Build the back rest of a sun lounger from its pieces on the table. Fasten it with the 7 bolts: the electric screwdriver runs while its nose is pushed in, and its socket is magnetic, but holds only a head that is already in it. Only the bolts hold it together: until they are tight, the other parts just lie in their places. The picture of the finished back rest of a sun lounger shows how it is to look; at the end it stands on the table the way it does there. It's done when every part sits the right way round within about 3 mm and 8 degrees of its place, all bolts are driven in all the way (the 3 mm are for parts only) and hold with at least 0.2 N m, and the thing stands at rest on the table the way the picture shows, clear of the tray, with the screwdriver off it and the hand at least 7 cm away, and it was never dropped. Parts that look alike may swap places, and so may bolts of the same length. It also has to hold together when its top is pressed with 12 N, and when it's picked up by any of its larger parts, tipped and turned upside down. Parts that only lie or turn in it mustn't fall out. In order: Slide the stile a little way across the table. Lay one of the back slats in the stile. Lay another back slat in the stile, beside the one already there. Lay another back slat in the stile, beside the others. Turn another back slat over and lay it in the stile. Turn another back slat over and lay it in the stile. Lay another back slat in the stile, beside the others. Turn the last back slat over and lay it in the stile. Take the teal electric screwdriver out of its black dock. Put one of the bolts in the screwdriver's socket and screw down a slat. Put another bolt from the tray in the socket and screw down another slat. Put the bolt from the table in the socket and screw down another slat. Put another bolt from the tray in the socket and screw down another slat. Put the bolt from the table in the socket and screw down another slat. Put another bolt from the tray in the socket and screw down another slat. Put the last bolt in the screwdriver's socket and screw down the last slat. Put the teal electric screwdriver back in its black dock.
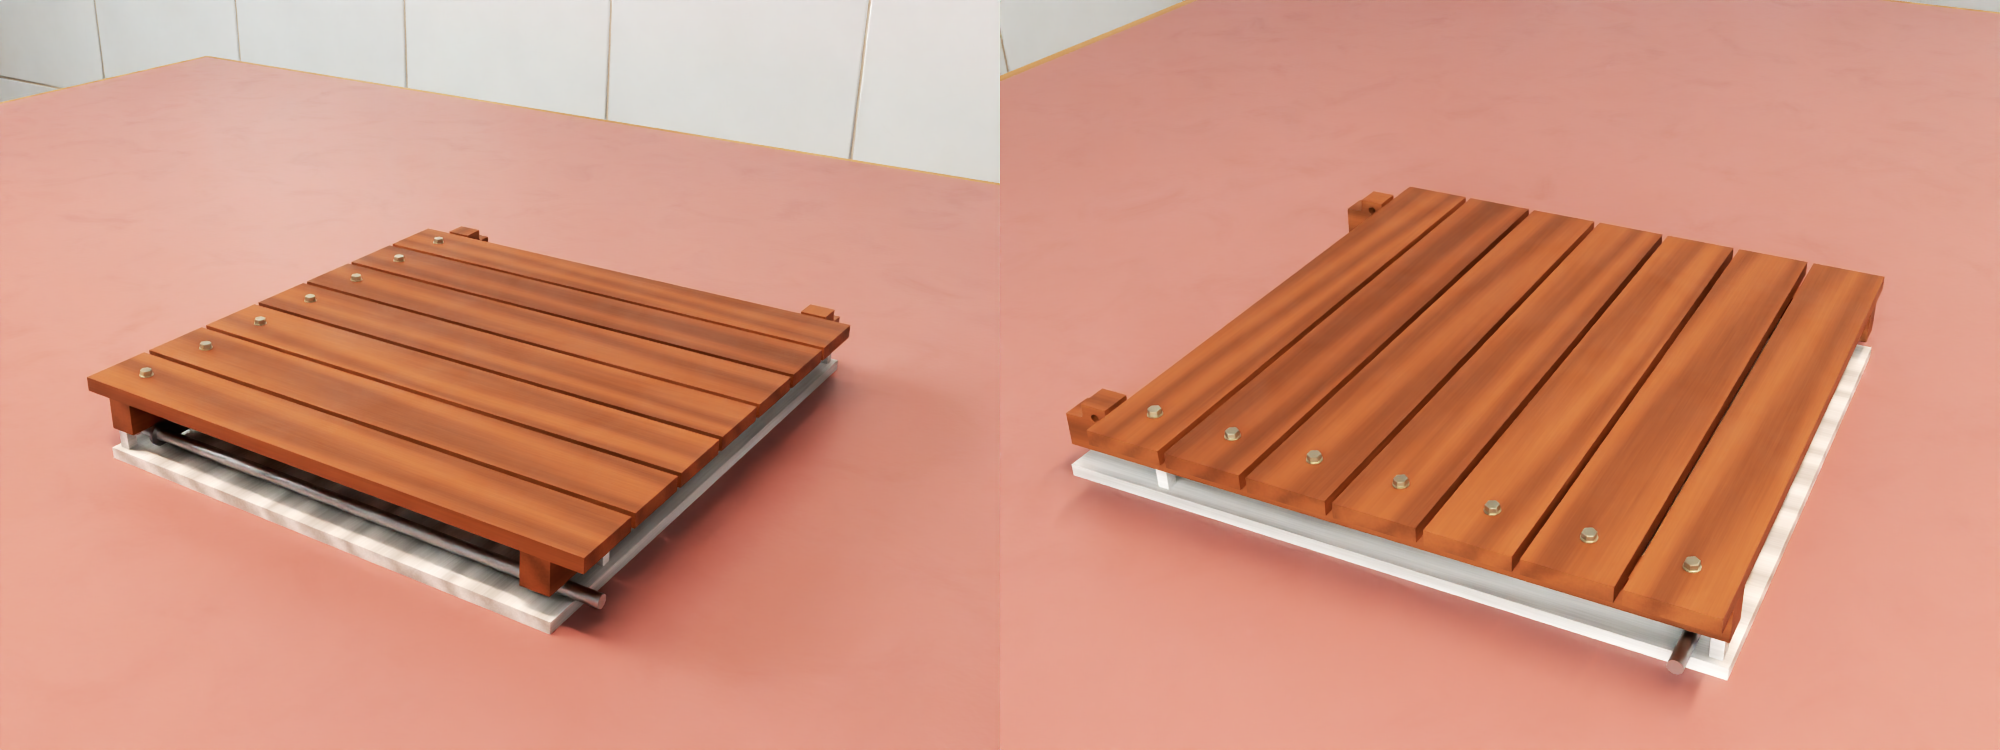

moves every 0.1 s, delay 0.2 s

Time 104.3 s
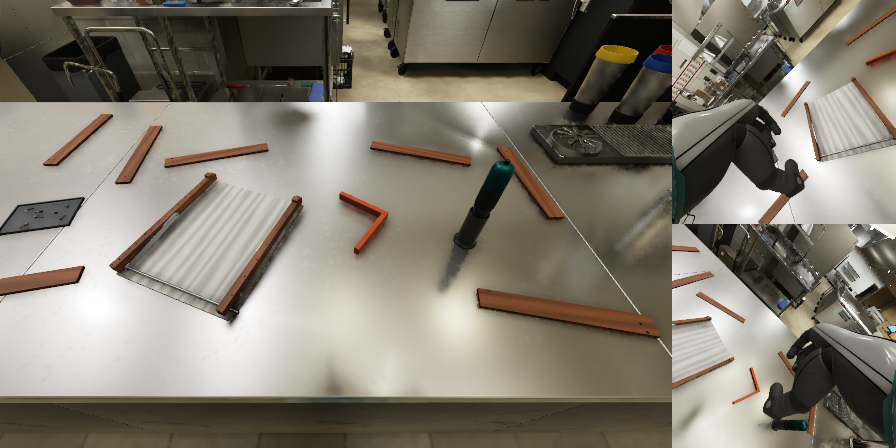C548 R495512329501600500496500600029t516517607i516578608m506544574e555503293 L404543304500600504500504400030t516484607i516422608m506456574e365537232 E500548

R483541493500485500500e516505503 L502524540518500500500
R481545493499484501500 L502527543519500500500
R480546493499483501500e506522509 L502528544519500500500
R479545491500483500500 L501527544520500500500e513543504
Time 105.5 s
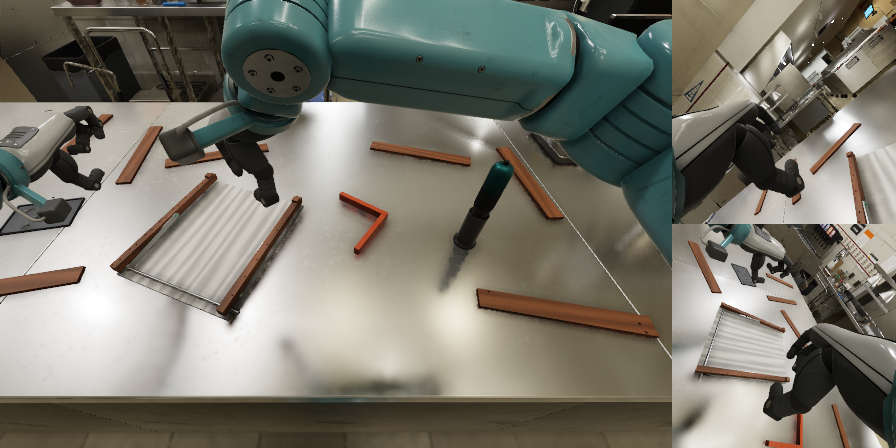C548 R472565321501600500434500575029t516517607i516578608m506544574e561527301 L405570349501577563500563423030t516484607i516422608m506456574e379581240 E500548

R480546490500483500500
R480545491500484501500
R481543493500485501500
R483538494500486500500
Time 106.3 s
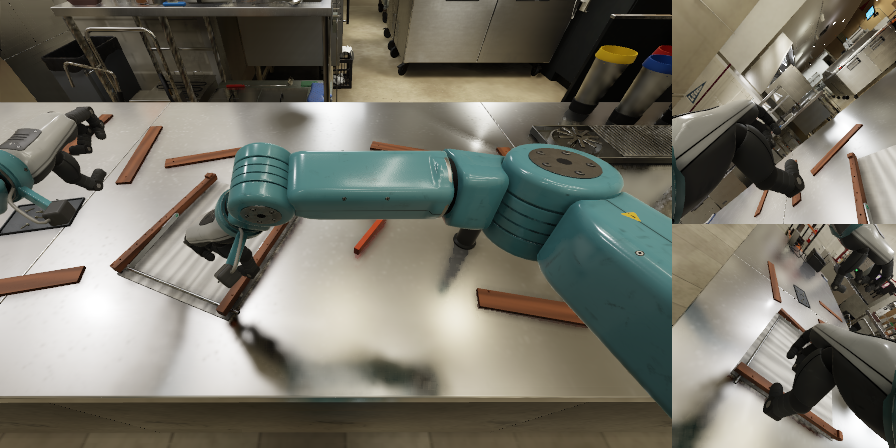C548 R456600314501600500408501539029t516517607i516578608m506544574e552550301 L405570349500577564500564423030t516484607i516422608m506456574e379582240 E500548

hold
R501500500
hold
hold
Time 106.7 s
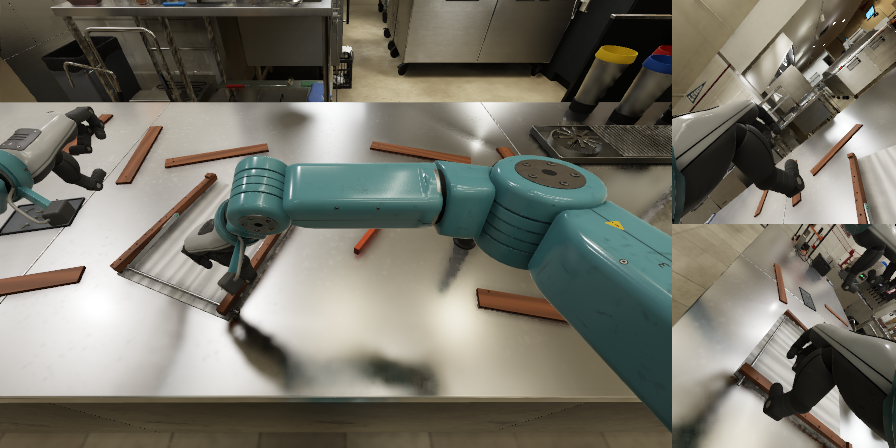C548 R455603313500600500407500536029t516517607i516578608m506544574e550553301 L405570349501577564500564423030t516484607i516422608m506456574e379582240 E500548

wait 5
Rt500499500
Rt501497505i500504507m500500507
Rt502489513i501514515m499506525
Rt500480516i502523515m498531545
Rt497478510i504521508m498555541
Rt499484503i505511502m499550523
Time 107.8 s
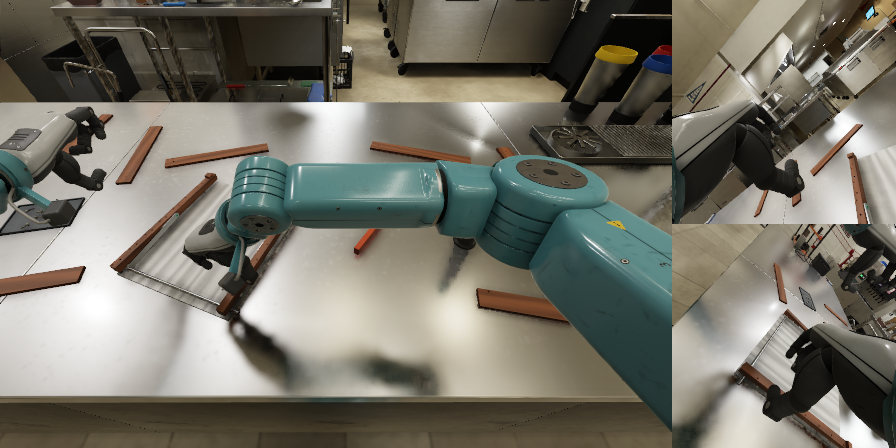C548 R455603313500600500407500536036t518512614i516584617m506543585e550553301 L405570349501577564500564423030t516484607i516422608m506456574e379582240 E500548

Rt499491499i503503500m500532505
Rm500515499
Ri500501500m500507499
hold
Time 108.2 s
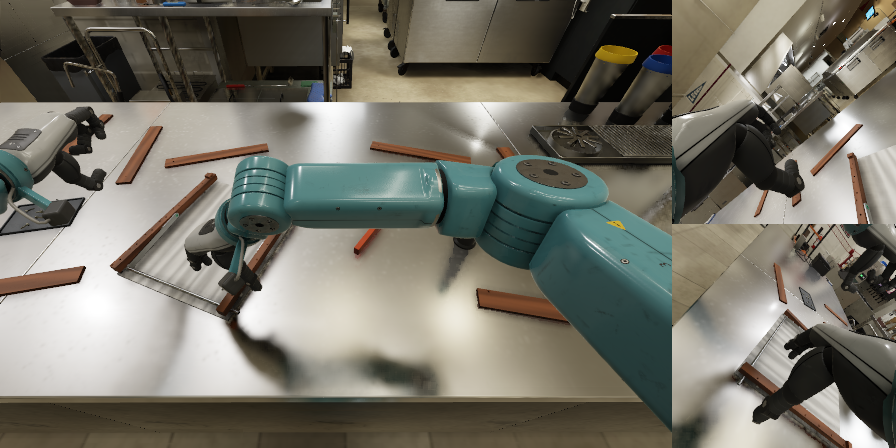C548 R455603313500600500407500536096t516489624i521605624m504600626e550553301 L405570349501577564500564423030t516484607i516422608m506456574e379582240 E500548

hold
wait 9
Rt500506501i500497501m500497500
R499502500t500512501i500492501m500492500
R499504500500499500500t499515501i500489500m500488500
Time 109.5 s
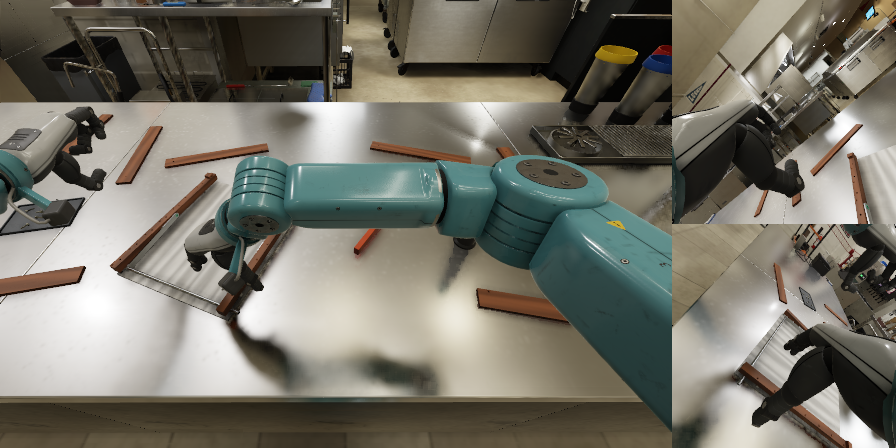C548 R455603313500600500407500536096t516488623i521604625m504606625e550553301 L405570349501577564500564423030t516484607i516422608m506456574e379582240 E500548

R500508501t499513500m500488500
R500513501t500512500i500495498m500488500
R500516501t500513500i500493499m500488500
R499517500t500514500i500488500m500488500
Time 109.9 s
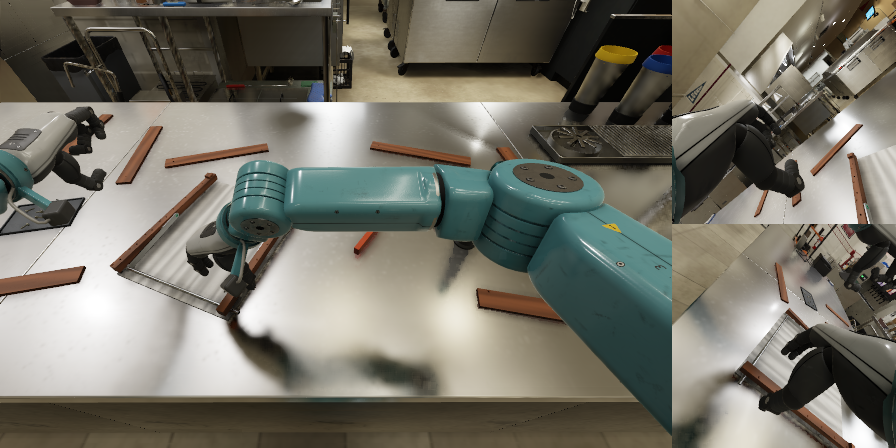C548 R455606314500600500407500536072t515505624i521592626m504593625e550554300 L405570349501577564500564423030t516484607i516422608m506456574e379582240 E500548

R500515500t500511500i500487500m500488500
R500512500t500502500i500488500m500490500
R500510500t500501500i500495500m500495500
R500510500t500502500i500495500m500497500
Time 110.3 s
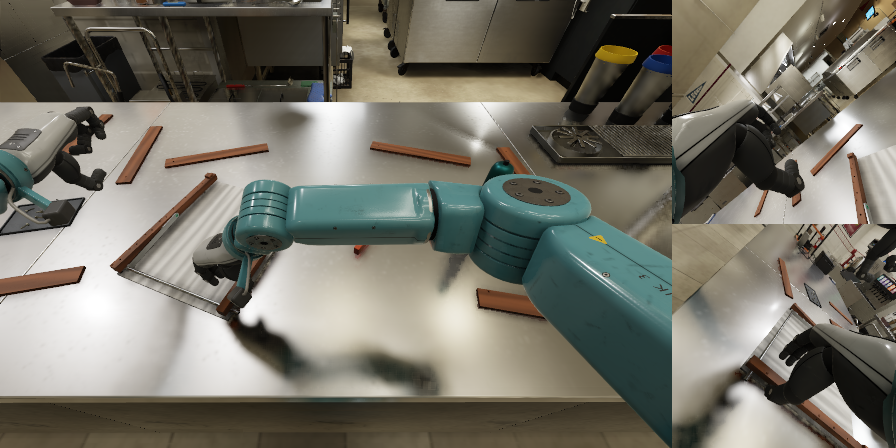C548 R455612314500600500407500535043t515520624i521579625m504577625e550558299 L405570349501577564500564423030t516484607i516422608m506456574e379582240 E500548

R500509500t500507499i500496500m500498500
R500507500t501518496i500488498m500494498
R500505500t503528491i500482495m500489497
R500503500t504532487i500478493m500486496
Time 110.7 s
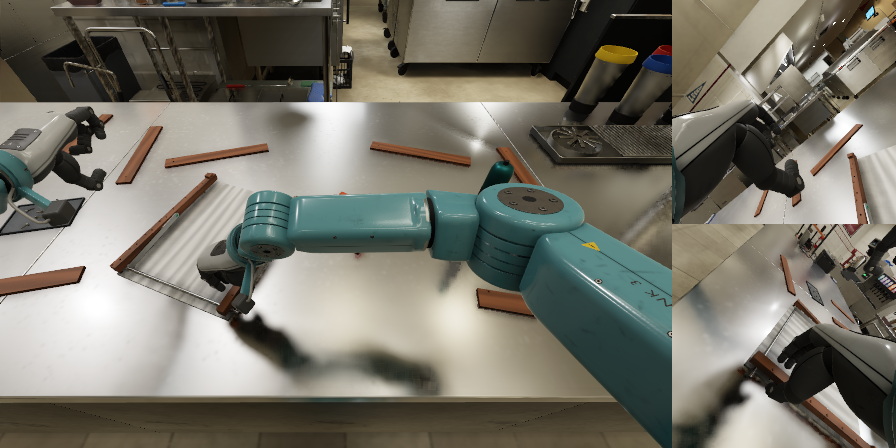C548 R455616314500600500407500535036t515522624i521573625m504573625e549560299 L405570349501577564500564423030t516484607i516422608m506456574e379582240 E500548

Ri500484494m500489497e500505498
Rt502524490i499483494m501492498
Ri499482493m501491498
R499501500t503526488i499481493m501490497
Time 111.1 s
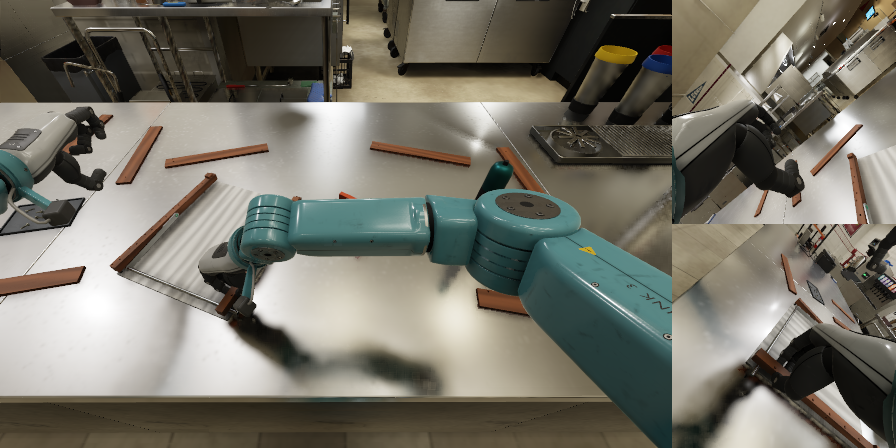C548 R455617314500600500407500535009t516537621i521561623m504562623e549562298 L405570349501577564500564423030t516484607i516422608m506456574e379582240 E500548

Rt503528487i499480493m500489497
Rt503529486i498480492
hold
hold
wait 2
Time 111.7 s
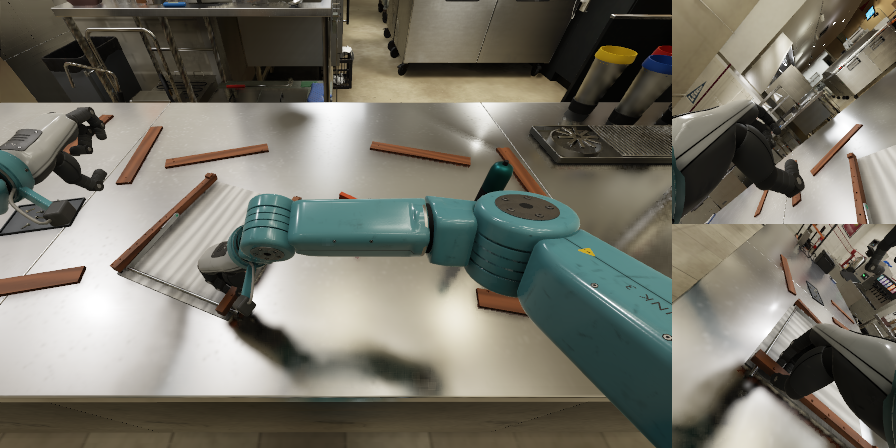C548 R455617314500600501406500535008t516536622i520559624m504561624e549562298 L405570349501577564500564423030t516484607i516422608m506456574e379582240 E500548

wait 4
R501502500
R502502498
R503502495
R505502489m501489495
R507502484
R508502481
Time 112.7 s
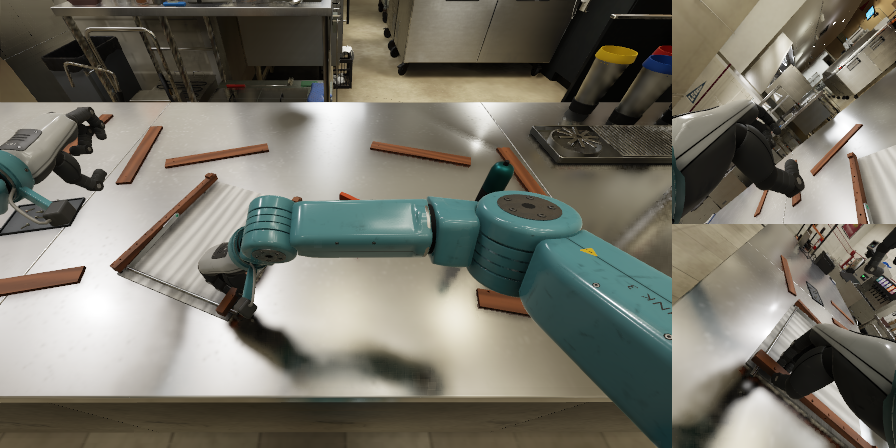C548 R455617313500600501406499535008t516537622i519560624m504562625e550562298 L405570349501577564500564423030t516484607i516422608m506456574e379582240 E500548

R509502480
R510501480
R511501479
R510501480
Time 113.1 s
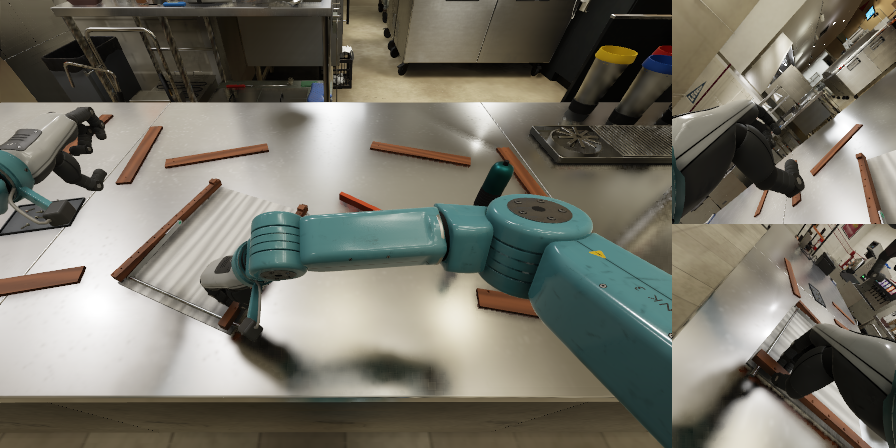C548 R458617306499600501407499536008t515538622i519561624m505562625e554564298 L405570349501577564500564423030t516484607i516422608m506456574e379582240 E500548

R508502483t503519492i501486494m500492496
R506502487t501505498i500497499m500498499
R505502490t500499500i500501500m500501500
Rt500498500i499501500m500501500
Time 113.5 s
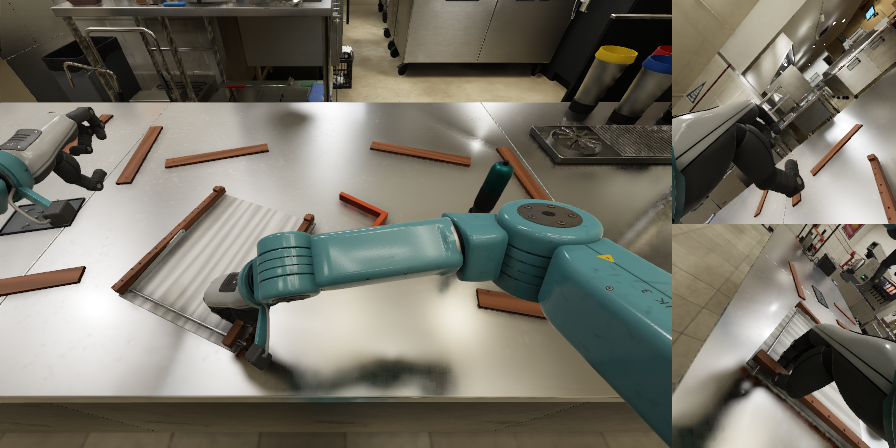C548 R462617299499600501407499536009t516537622i520561624m504562625e557565298 L405570349501577564500564423030t516484607i516422608m506456574e379582240 E500548

R502502496t500498500i500501500m500502500
Rt500497500i500501500m500502500
Rt500491501i500506500m500506500
Rt500484502i501513500m500513500
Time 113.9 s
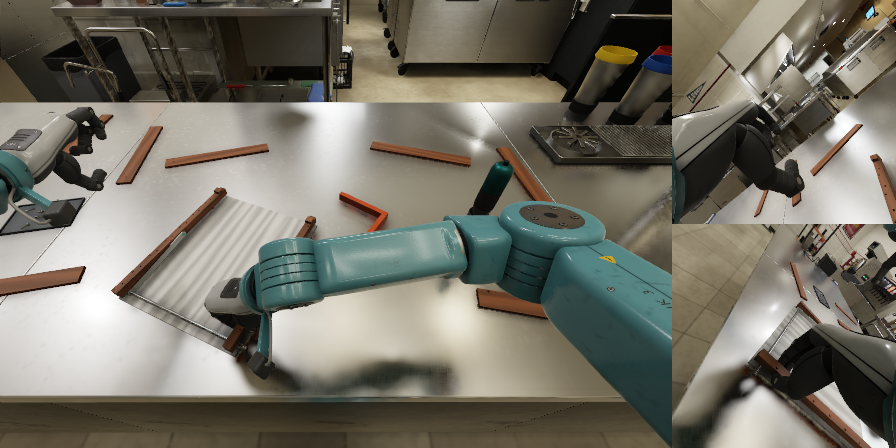C548 R463617297500600501407500536014t515536622i519565625m504565625e558566298 L405570349501577564500564423030t516484607i516422608m506456574e379582240 E500548

R501499499t500484502i502516500m500516500
R500495499i502508500m500508500
R500489500t500494501i501501500m500501500
R500481501i500497500e500486505
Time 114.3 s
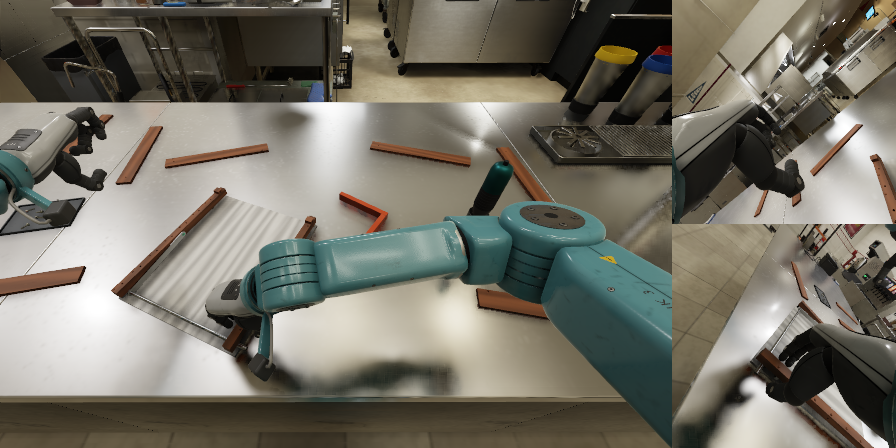C548 R463617297500600500407500536044t515520624i521580625m504579625e558566298 L405570349501577564500564423030t516484607i516422608m506456574e379582240 E500548

R500474501
R500471500i500499500
R499470499
R499471500
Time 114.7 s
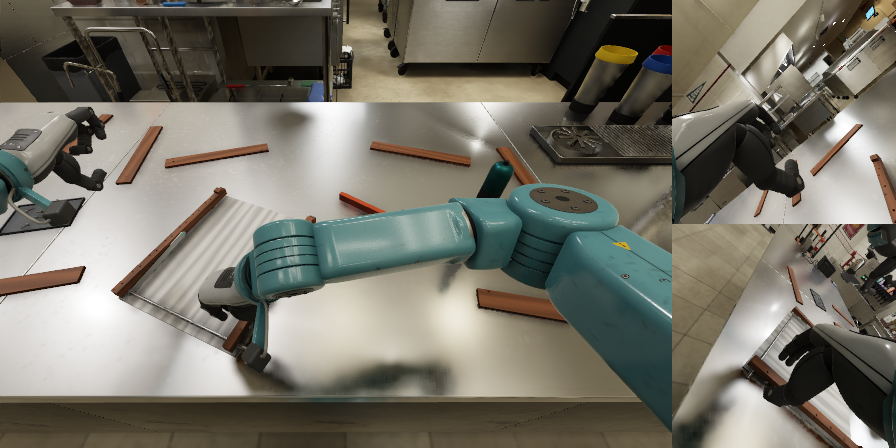C548 R463608297500600500407500536047t515516625i521578625m504578625e558561299 L405570349501577564500564423030t516484607i516422608m506456574e379582240 E500548

R499475500
R500482500
R500489499
hold
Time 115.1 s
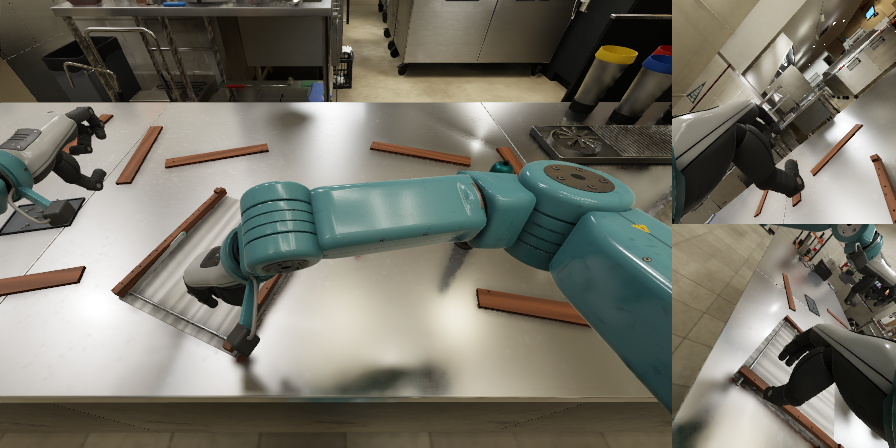C548 R463597297500600500407500536047t515516625i521578625m504578625e557555301 L405570349501577564500564423030t516484607i516422608m506456574e379582240 E500548

R500499500
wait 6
Ri500501501m500499500
Rt500494501i499507502m500490496
Rt500485501i497517501m500475482
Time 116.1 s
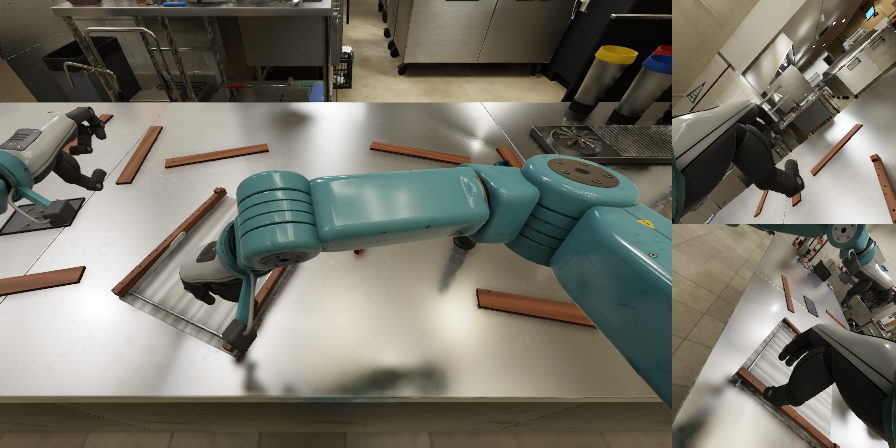C548 R463595297500600500407500536047t515516625i521578625m504578625e557553301 L405570349501577564500564423030t516484607i516422608m506456574e379582240 E500548

Rt500477499i495522498m501469463
Rt500479498i495519497m502479458
Rm501491471
Rm501499488
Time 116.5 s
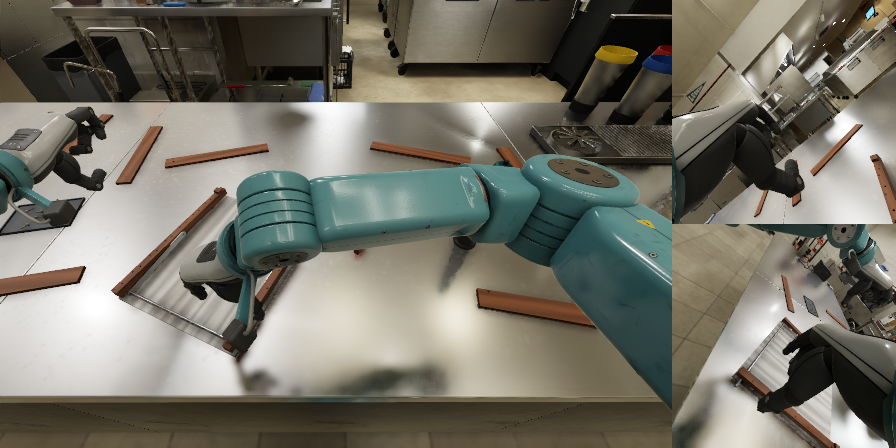C548 R463595297500600500407500536061t515497625i517598626m505547596e557553301 L405570349501577564500564423030t516484607i516422608m506456574e379582240 E500548

Rm500499496
Rm500500498
Rt500499500
hold
hold
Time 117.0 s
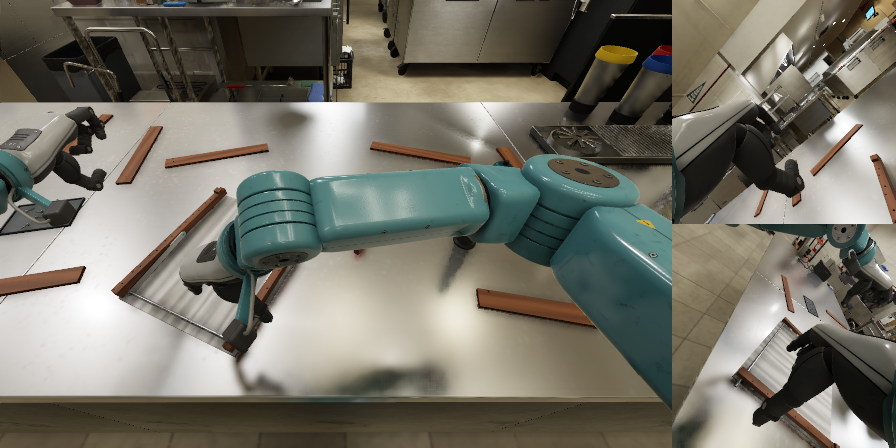C548 R463595297500600500407500536071t515488623i515605624m506544575e557553301 L405570349501577564500564423030t516484607i516422608m506456574e379582240 E500548

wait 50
R500499500 L499501500
R500498500 L495502498498500500500
R500496500 L490505495496499500500
R501495500 L483510491494498499500
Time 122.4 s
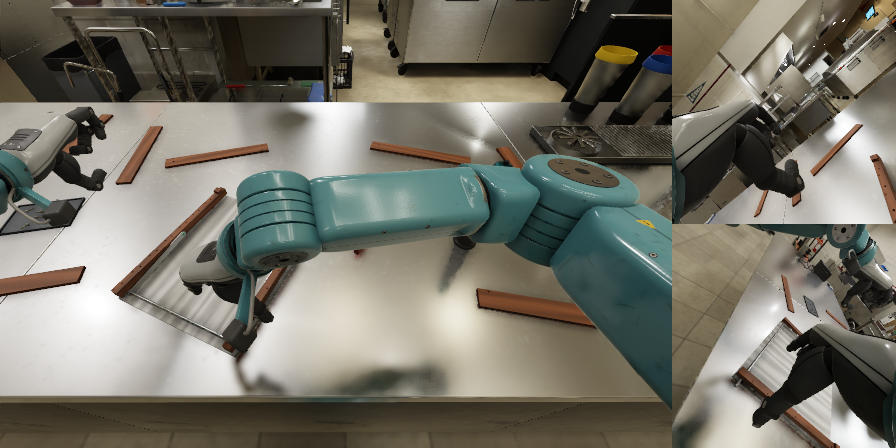C548 R463595297500600500407500536072t515488623i515605624m506544575e557553301 L405570349501577564500564423030t516484607i516422608m506456574e379582240 E500548

R501495500 L476514489493498499500
R500495500 L469517487491497499500
R500496500 L464520485489497499500
L461524483488496499500
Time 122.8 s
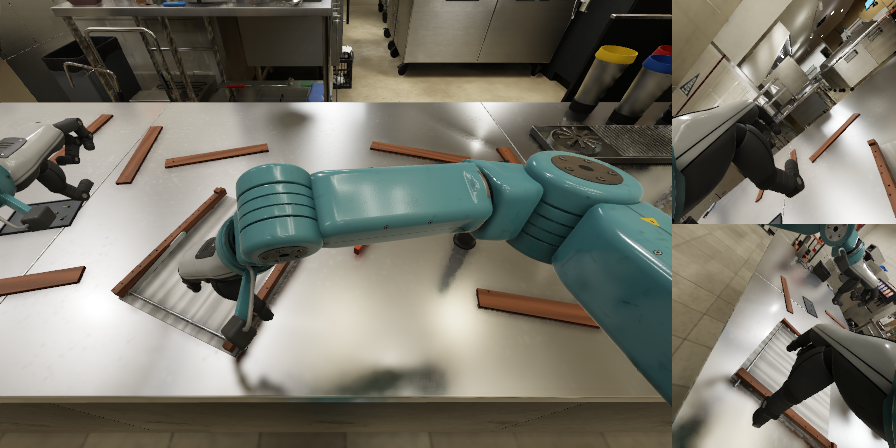C548 R463593297500600500407500536072t515488623i515605624m506544575e557552301 L398574346500581558502558419030t516484607i516422608m506456574e376579235 E500548

L460526483487496499500
L460526483487496499500
L461525484487496499500
L462524485488496499500
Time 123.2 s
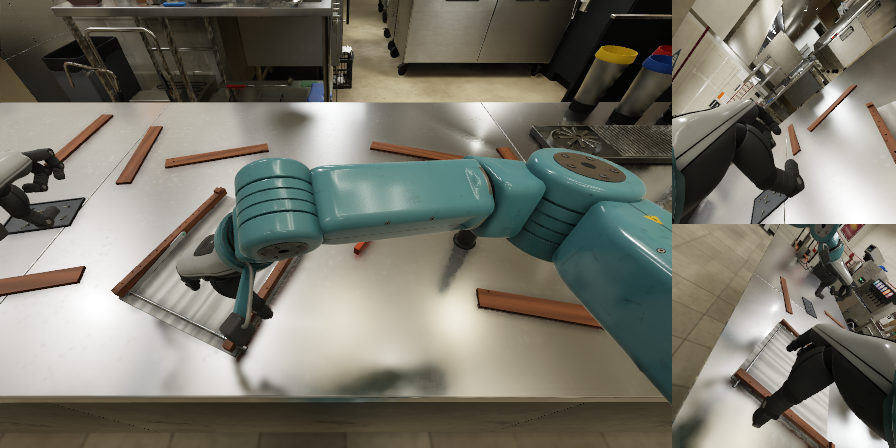C548 R463592297500600500407500536072t515488623i515605624m506544575e557551302 L382584338499590544508544410030t516484607i516422608m506456574e373573227 E500548

L464524485488497499500
L464523485488497499500
L463522485488497499500
L462523484488496499500
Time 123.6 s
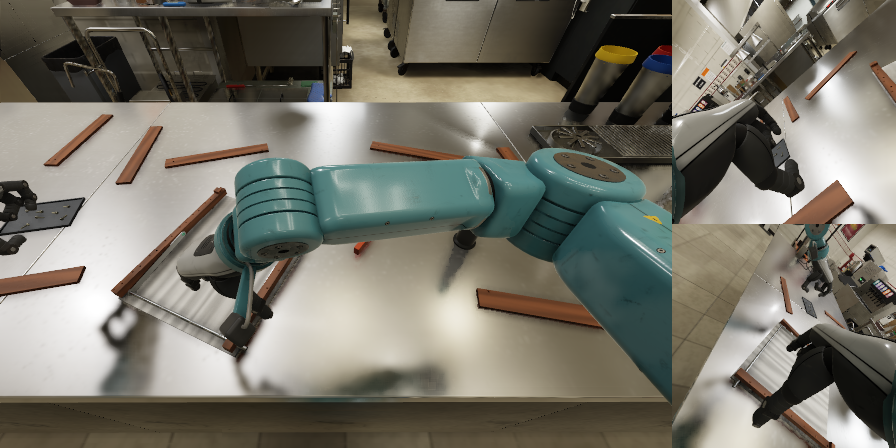C548 R463592297500600500407500536072t515488623i515605624m506544575e557551302 L368594332499596529513529405030t516484607i516422608m506456574e371570224 E500548

L463524484488496500500
L467522486490497500500
L474518488492497500500
L483512492494498500500
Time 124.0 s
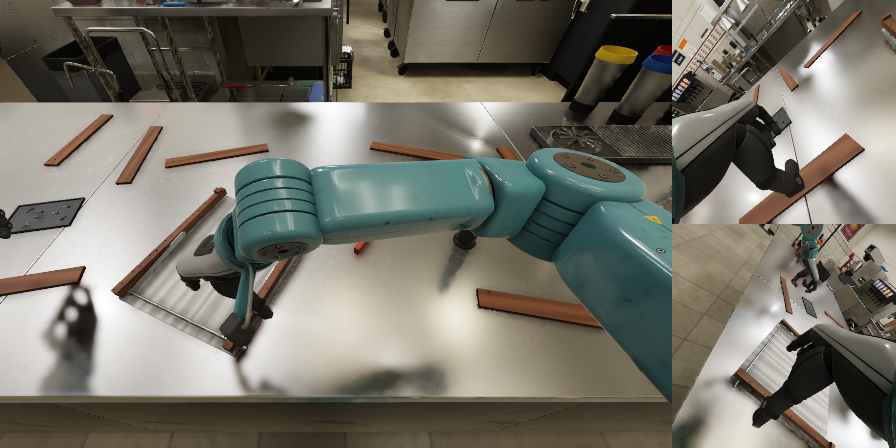C548 R463592297500600500407500536072t515488623i515605624m506544575e557551302 L350605324500600510518510402030t516484607i516422608m506456574e369566225 E500548

L490506495496499500500
L496502498
hold
hold
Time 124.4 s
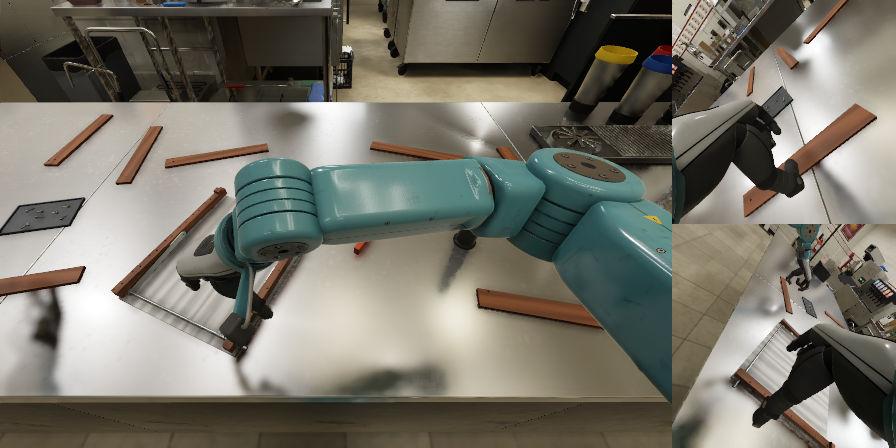C548 R463592297500600500407500536072t515488623i515605624m506544575e557551302 L342610319500600501521501402030t516484607i516422608m506456574e369563227 E500548

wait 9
R500500501
R501498503500501501500
R503495508499503503500
R507492515498506506500
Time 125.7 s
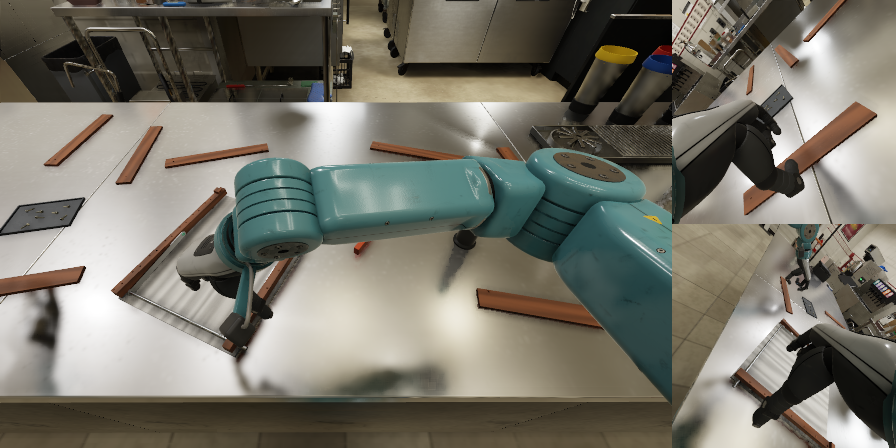C548 R463592297500600500407500536072t515488623i515605624m506544575e557551302 L342611319500600500521500402030t516484607i516422608m506456574e369563227 E500548

R512488523497509509500e524511498
R519485532496512512500e531517495
R528484540496515513500e537520492
R538483546498518514500e543521488
